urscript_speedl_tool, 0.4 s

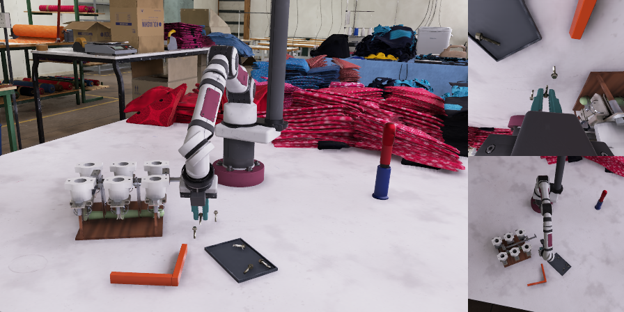R -69 451 954, 0 84 54, -100 0 0, 11. Camera 495, 1 30 95, 100 -3 0

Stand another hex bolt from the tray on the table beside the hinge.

speedl(in_tool([0.002, 0.002, 0.008, 0.01, -0.04, 0.00]), a=5)
rq_move(255)
